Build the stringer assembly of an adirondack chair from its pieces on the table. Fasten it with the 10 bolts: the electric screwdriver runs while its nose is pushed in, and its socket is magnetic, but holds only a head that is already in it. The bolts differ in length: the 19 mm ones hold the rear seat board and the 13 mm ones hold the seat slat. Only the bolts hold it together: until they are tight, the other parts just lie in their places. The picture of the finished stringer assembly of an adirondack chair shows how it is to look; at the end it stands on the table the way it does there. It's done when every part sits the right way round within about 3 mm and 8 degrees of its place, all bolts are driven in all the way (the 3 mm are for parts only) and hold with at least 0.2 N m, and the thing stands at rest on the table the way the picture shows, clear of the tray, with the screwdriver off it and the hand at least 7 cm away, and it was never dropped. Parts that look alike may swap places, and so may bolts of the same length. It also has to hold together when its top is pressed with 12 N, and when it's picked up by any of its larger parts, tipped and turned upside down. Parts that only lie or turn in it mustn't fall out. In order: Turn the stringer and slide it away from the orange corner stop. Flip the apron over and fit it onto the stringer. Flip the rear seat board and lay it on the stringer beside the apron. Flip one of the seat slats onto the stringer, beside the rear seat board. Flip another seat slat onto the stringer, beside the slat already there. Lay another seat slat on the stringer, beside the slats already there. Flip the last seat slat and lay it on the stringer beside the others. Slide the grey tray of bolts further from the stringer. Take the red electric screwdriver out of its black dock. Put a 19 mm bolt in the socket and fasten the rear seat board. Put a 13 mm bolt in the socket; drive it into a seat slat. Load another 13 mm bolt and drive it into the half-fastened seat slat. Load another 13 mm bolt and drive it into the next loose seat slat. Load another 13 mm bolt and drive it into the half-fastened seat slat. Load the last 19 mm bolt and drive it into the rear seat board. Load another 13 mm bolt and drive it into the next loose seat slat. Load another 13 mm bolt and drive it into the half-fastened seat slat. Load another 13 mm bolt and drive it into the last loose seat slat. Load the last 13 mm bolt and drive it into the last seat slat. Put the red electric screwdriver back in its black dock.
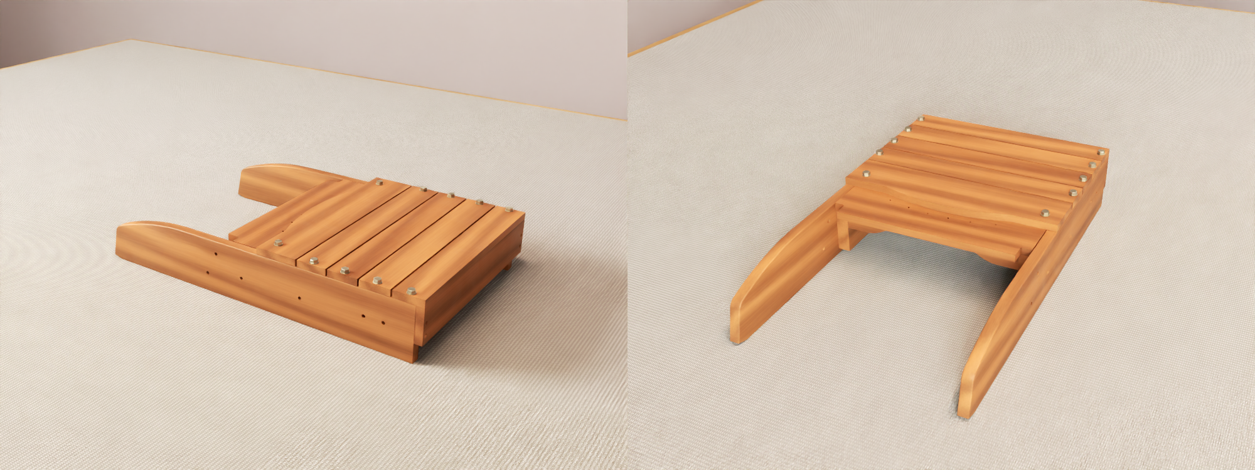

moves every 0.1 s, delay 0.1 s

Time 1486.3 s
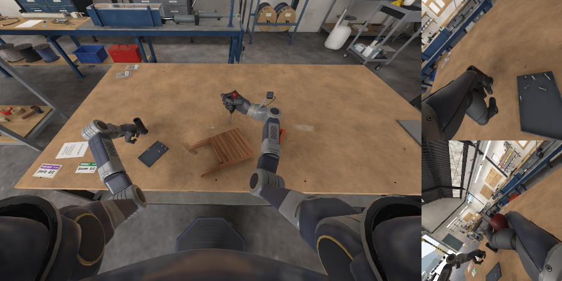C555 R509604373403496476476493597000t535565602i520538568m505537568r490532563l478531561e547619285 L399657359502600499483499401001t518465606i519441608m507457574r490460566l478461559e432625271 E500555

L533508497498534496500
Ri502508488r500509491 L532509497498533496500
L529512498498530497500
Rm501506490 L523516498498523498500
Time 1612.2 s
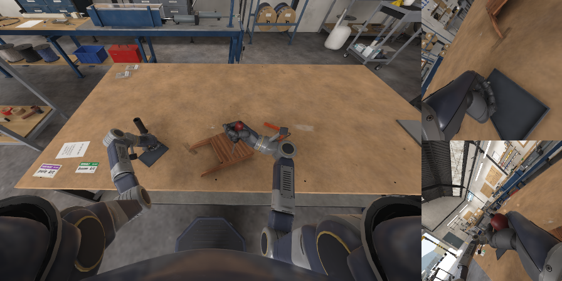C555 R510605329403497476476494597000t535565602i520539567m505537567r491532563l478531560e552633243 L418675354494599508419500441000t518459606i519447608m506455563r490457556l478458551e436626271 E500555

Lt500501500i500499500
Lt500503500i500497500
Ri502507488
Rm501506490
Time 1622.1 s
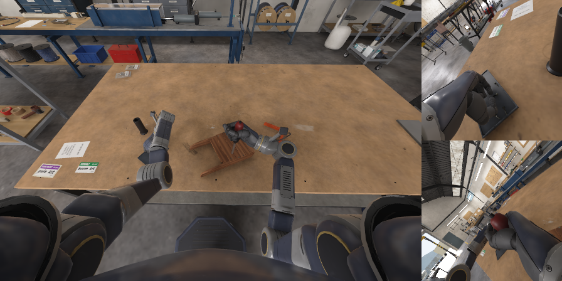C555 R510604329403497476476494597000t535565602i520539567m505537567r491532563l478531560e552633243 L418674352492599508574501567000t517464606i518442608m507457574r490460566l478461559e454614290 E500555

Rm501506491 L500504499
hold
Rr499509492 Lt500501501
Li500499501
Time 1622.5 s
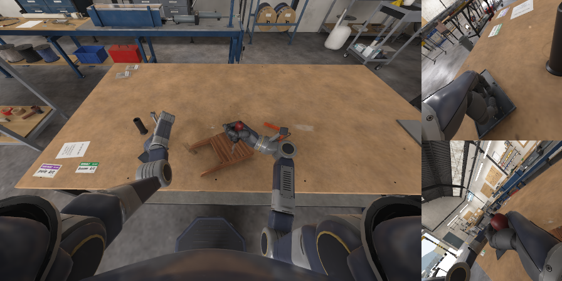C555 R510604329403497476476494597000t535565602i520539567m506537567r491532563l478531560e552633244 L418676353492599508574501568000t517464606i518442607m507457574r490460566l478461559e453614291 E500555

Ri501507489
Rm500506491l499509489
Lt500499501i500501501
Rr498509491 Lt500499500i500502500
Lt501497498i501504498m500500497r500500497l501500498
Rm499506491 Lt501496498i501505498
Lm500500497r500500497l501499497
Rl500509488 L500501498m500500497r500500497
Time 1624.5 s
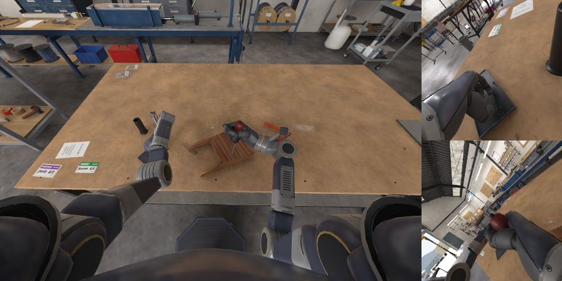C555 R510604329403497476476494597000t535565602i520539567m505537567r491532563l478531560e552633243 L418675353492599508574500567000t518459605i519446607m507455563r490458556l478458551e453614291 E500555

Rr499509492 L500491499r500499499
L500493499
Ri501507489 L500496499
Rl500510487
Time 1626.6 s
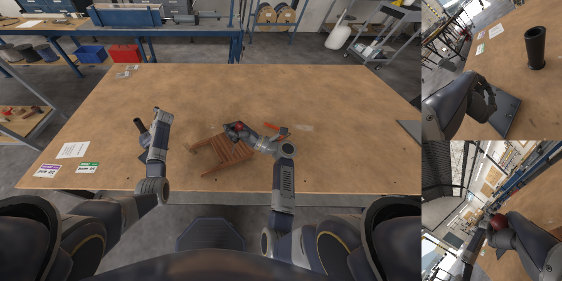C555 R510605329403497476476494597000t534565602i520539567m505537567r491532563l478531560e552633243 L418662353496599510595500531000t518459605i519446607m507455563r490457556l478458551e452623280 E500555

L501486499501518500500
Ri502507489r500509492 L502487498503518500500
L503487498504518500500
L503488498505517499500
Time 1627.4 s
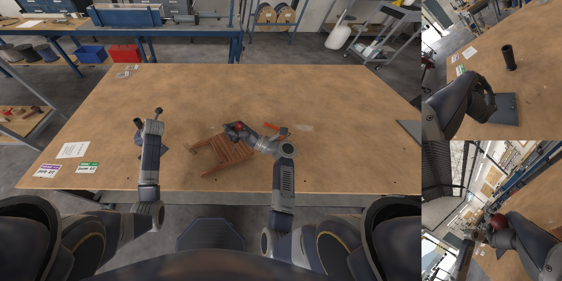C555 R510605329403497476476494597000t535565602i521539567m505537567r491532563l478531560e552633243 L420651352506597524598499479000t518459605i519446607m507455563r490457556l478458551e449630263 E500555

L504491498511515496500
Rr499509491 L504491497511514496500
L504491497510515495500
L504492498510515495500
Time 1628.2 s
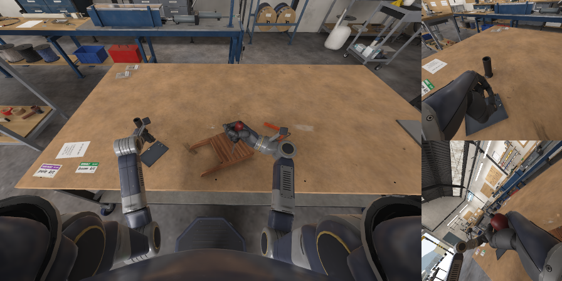C555 R510605329403497476476494597000t535565602i520539567m505537567r491532563l478531560e552633244 L425644352535584542578498437000t518459605i519447607m507455563r490457556l478458551e448633246 E500555

R499499499 L506493499508515492500
R497498500 L506494499508515491500
R494496501t500503498m501506491 L506494499507515491500
R489493502r499509492 L507494499507515491500
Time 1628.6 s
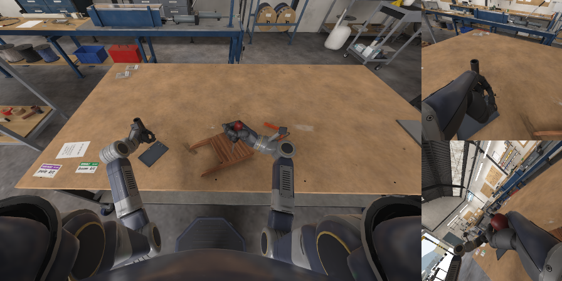C555 R509604330403497476476494597000t534565602i520539567m505537567r490532563l478531560e552633244 L429642352554574541562498421000t518459605i519447607m507455563r490457556l478458551e449633244 E500555

R484491504 L508494500506515491500t500496498
R478489506i501507489 L508495500505515490500
R473486508 L508495500505515490500
R468483510m500506491 L508496500504515490500t501496498
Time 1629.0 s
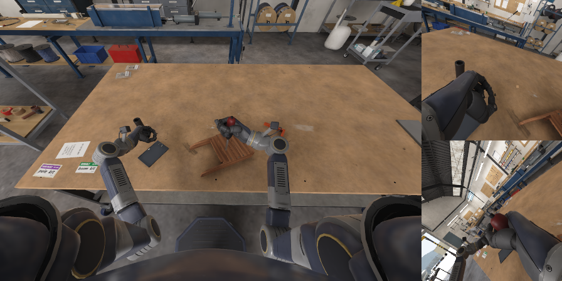C555 R501600332403497476476494597000t535565602i520539567m506537567r490532563l478531560e552633246 L433639353572561532542498409000t518459605i519447607m507455563r490457556l478458551e447633249 E500555

R463481511 L509496500504515489500
R460480511 L509496500503515489500
R459479512r500509492 L510496500503514489500
R458479513 L512496500502512488500
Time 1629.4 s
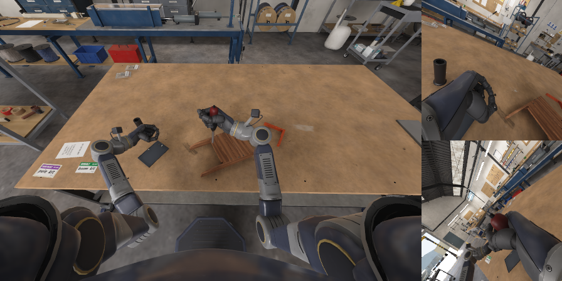C555 R484592337403497475475494597000t535565602i520539567m506537567r491532563l478531560e551632254 L438637352587547517520498402000t518459605i519447607m507455563r490457556l478458551e444632256 E500555

R458479513500501499500m499506491 L514497500502510487500
R460480512i501507489 L515497499502509486500
R462482511 L517497499502507485500
R465485510t499503499 L519498499501504484500
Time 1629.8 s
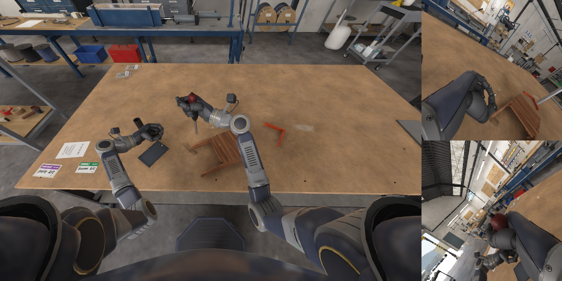C555 R466584343403497475475494597000t535565602i520539567m505537567r491532563l478531560e546629266 L444635352596528505505499400000t518459605i519447607m507455563r490457556l478458551e442630261 E500555

R469488508 L521498498501503483500
R474492506 L521499498500502482500
R478495505r499509492 L521500498500500483500
R482499503 L519500498500500485500
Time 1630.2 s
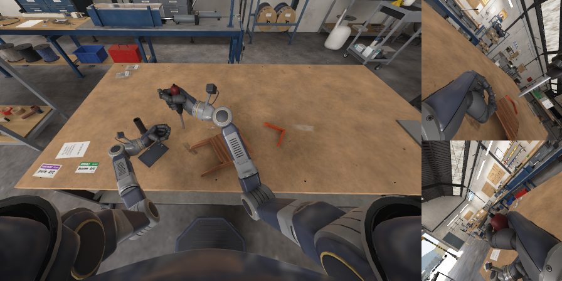C555 R452580346403497476476494597000t535565602i520539567m505537567r491533563l478531560e540625274 L453634352600502501501500400000t518459605i519447607m507455563r490457556l478458551e444631261 E500555

R486502501 L517500498500500488500
R490504500m500506491 L514500498500500490500
R493503499 L511499499500500492500
R495503499t499504497r498509492 L508499499500500494500
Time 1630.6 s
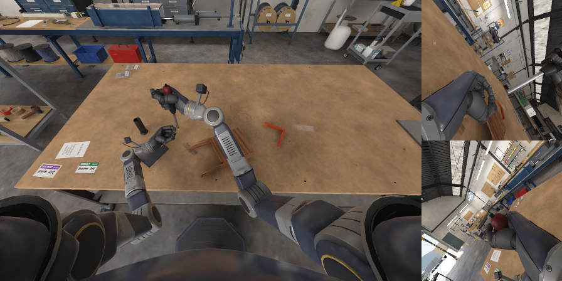C555 R446581347403497476476494597000t535565603i520539567m505537567r491533563l478531560e537624276 L460633352599484501501500400000t518459605i519447607m507455563r490457556l478458551e447631258 E500555

R497502499 L505500498
R498501499 L503500498500499499500
R499501498
R500500498 L501499499500500500500
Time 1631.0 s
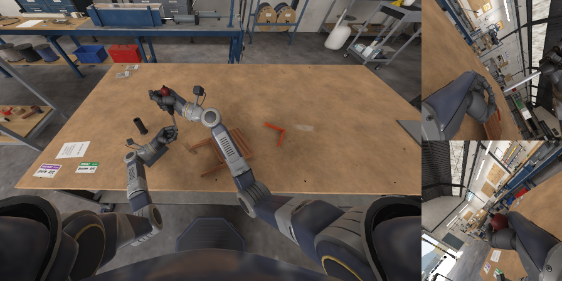C555 R444582347403497476476494597000t535565602i520539567m505537567r490532563l478531560e537623276 L461634352598480501501500400000t518459605i519447607m507455563r490457556l478458551e447632257 E500555

Ri502507489
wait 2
Lt501494497i501506497m500500501r500500501
Rr499509491 Lt501488493i502511493
Rt498503498 Lt502485491i503514491
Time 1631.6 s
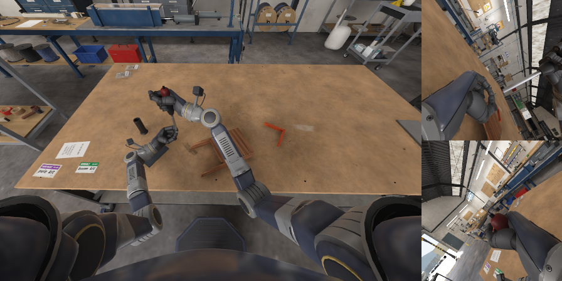C555 R444582347403497476476494597000t535565602i521539567m505537567r490532563l478531560e537624276 L461633352598480501501500400000t518459605i519447607m507455563r490457556l478458551e447632257 E500555

Ri501507489 Lt502485490
Lt502485490i503515490m500500499r500499499
Rr500509492
hold
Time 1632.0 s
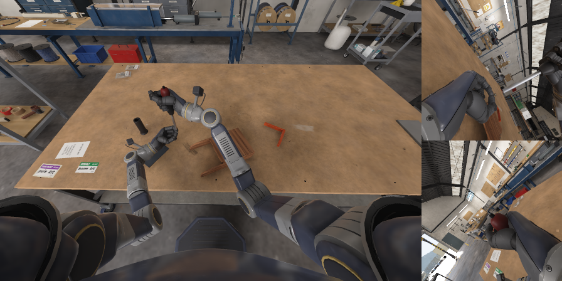C555 R444582347403497476476494597000t535565602i520539567m505537567r491532563l478531560e537624276 L461633352598480501501500400000t518459606i519447607m507455563r490457556l478458551e447632257 E500555

Rm501506491
hold
Ri500508489r499509492
Rt499503498m500506491
hold
hold
hold
hold
Ri501507489
Rm499506491
Rr498509492
hold
hold
hold
Ri502507489
Rm500506491
Rr499509492
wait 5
Ri501508489
hold
Rr500509492
hold
hold
hold
Rt500503498
hold
hold
Rt499503498i500507489r499509492
hold
Rm501506491
hold
hold
R501499499m500506491r498509491
R501501499
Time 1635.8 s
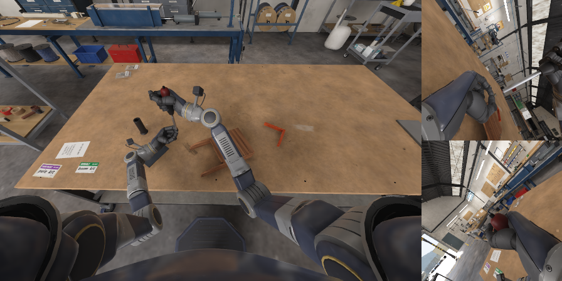C555 R444582347403497476476494597000t535565602i520539567m506537567r491533563l478531560e537624276 L461633352598480501501500400000t518459606i519447608m507455563r490457556l478458551e447632257 E500555

R502503499i501507489
R502506499
R502507500r499509492
R501506499
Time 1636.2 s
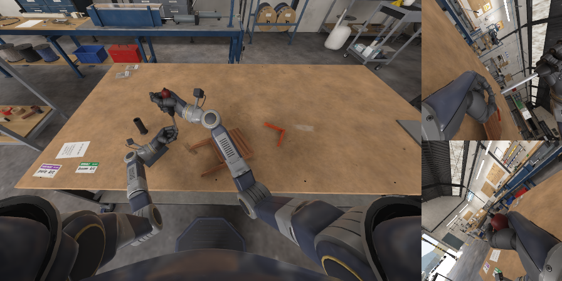C555 R444585347403497476476494597000t535565602i520539567m506537567r490532563l478531560e537624275 L461633352598480501501500400000t518459606i519447608m507455563r490457556l478458551e447632257 E500555

R501504499 L501498499
R501503499
R501502499m499506491 L501499499
R501502498
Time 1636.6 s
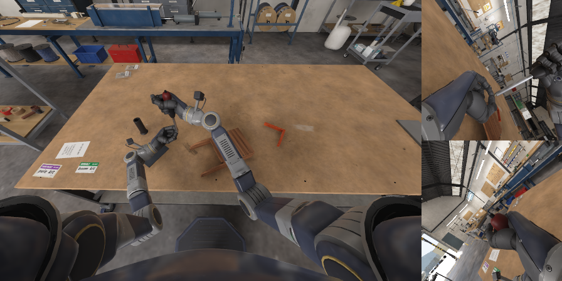C555 R444587347403497476476494597000t535565602i520539567m506537567r491532563l478531560e538624274 L461633352598480501501500400000t518459606i519447608m507455563r490457556l478458551e447632257 E500555

R500502498
R499502498
R499501498
R499501498
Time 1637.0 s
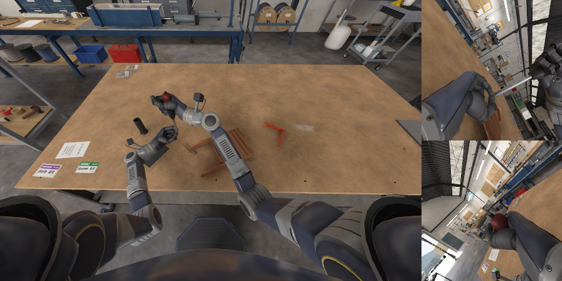C555 R444588347403498476476494597000t535565602i520539567m505537567r491532563l478531560e538625274 L461634352598480501501500400000t518459606i519447608m507455563r490457556l478458551e447632257 E500555

Ri502507489
Rm500506491
hold
R501500499
Rt498503498r500509492
hold
R501500498i501508489
R501501498r499509492
R500502498
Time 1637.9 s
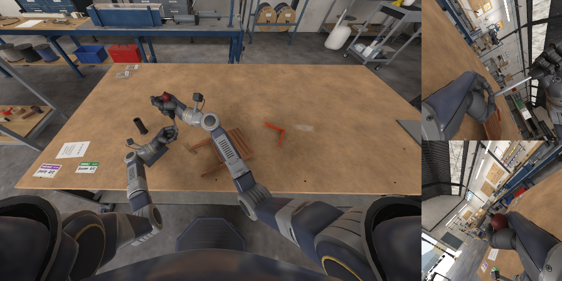C555 R444588347403499476476494597000t535565602i521539567m505537567r491533563l478531560e538625274 L461634352598480501501500400000t517459606i519447608m507455563r490457556l478458551e447632257 E500555

R500504498
R500504497 Lt504485490
R500504497t499503499i500508489
hold
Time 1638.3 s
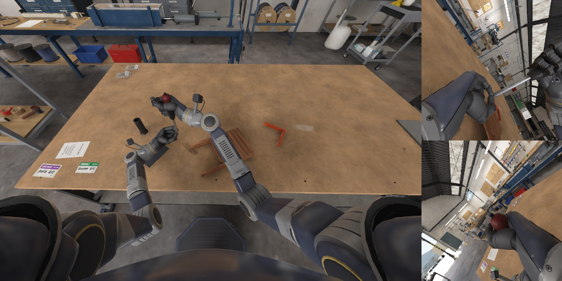C555 R443589347403499476476494597000t535565602i520539567m505537567r491533563l478531560e538625274 L461634352598480501501499400000t516459606i519447608m507455563r490457556l478458551e447632257 E500555

R500502498m500506491
hold
Rr498509492
hold
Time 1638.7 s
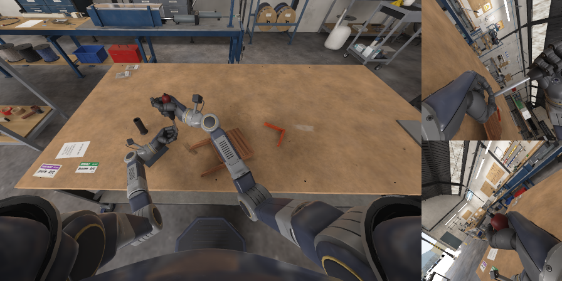C555 R443590347403499476476494597000t535565602i520539567m505537567r491533563l478531560e538625274 L461634352598480501501500400000t517459606i519447608m507455563r490457556l478458551e447632257 E500555

R501501497i501507489
R502500498
R502498498t499503497
R503497499
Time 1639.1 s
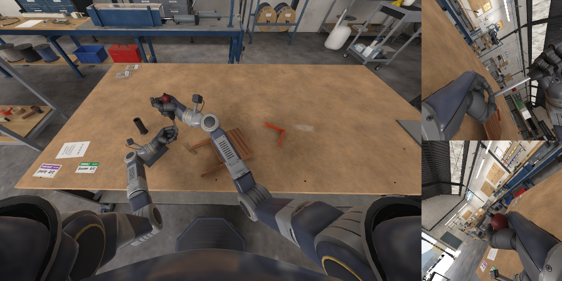C555 R443589347403500476476493597000t535565602i520539567m505537567r490532563l478531560e538625274 L461634352598480501501500400000t517459606i519447608m507455563r490457556l478458551e447632257 E500555

R503497499r499509492
Lt503484489
hold
hold
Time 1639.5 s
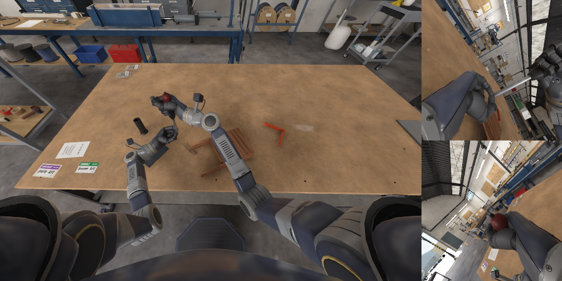C555 R444588347403499476476493597000t534565601i520539567m505537567r491532563l478531560e538625274 L461633352598480501501500400000t517459606i519447608m507455563r490457556l478458551e447632257 E500555

Ri502507489
hold
Lt502487492i502512492
Rt499503499 Lt502490494i502509494
Lt501493495i501507495
L501499499t501494496i501506496
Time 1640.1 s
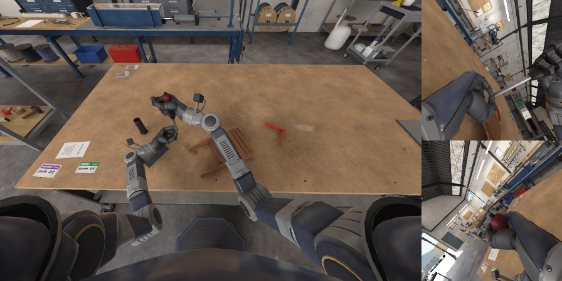C555 R444588347403498476476494597000t535565601i521539567m505537567r491532563l478531560e538625274 L461633352598480501501500400000t517459606i519447608m507455563r490457556l478458551e447632257 E500555

Ri501508489 L501502499t501495497i501505497
L500506499t501496498i501504498
Rr500509492l501509488 L500509499i501503498
L501512499t500496498
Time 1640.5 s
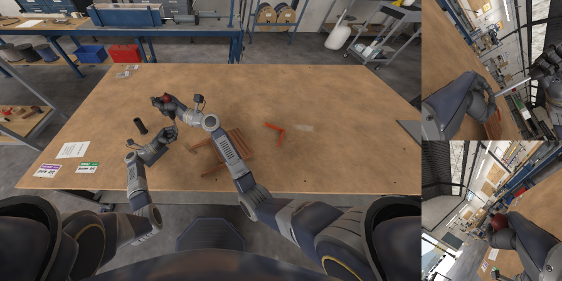C555 R444589347403498476476494597000t535565602i520539567m505537567r491532563l478531560e538625273 L461634352598480501501500400000t518460606i519447608m507455563r490457556l478458551e447632257 E500555

L501512499m500500501
Rl500509488 L500509499r500501501
L500506499m500500502l501501501
hold
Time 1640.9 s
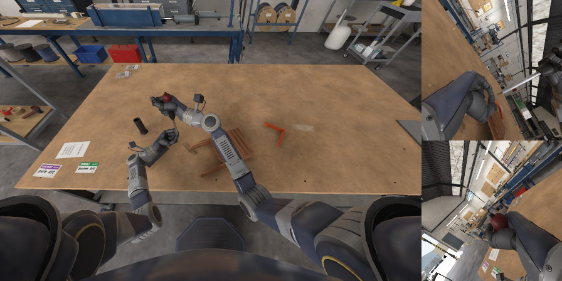C555 R444589347403497476476494597000t535565602i520539567m505537567r491533563l478531560e538625273 L461639352598480501501500400000t518459606i520448607m507455563r490457556l478458551e447631259 E500555

Rt499504497i500507489r499509492 L501497499r500500501
Lm500500501l500500501
hold
hold
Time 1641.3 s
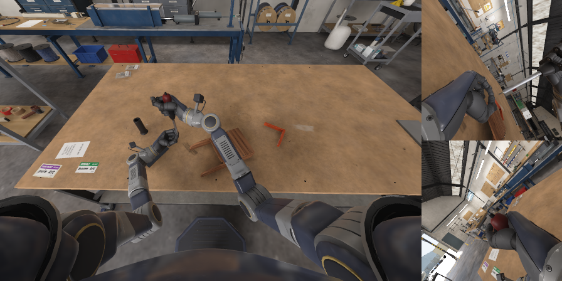C555 R444589347403497476476494597000t535565602i520539567m505537567r491533563l478531560e538625273 L461640352598480501501500400000t518459606i520448607m507455565r490458557l479459552e447631259 E500555

Rr498509491
Lt500498499
Rt500503498i501507489 L501500498r500500501
L502501498
Rr499509492
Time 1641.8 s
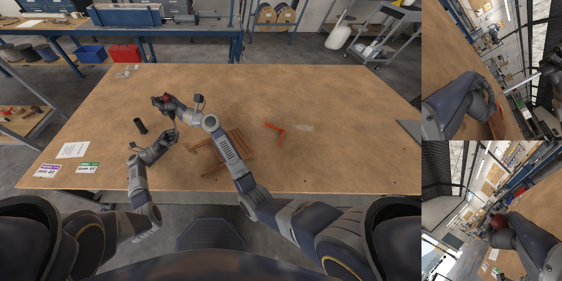C555 R444589347403497476476494597000t535566602i520539567m505537567r490532563l478531560e538625273 L461640352598480501501500400000t518459606i520448607m507455565r490458558l478459553e447631259 E500555

Lm500500501
Li500502500
hold
hold
Lt500497499i500502499
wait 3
Rt499503498
Ri502507489
hold
Rl499509488
Rt499503499
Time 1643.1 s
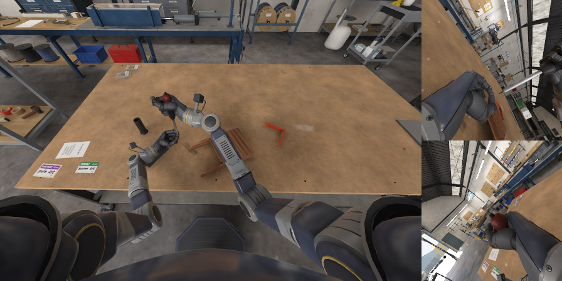C555 R444589347403497476476494597000t535565602i521539567m505537567r491532563l478531560e538625273 L461640352598480501501500400000t517459606i519448607m507455566r490458559l478459553e447631259 E500555

hold
hold
Ri501508489r500509492
hold
Rl500509488
hold
Rt498503497r499509492
hold
Ri500507489
Rt499503498
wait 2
L500499498
R501497499r498509492 L499499498
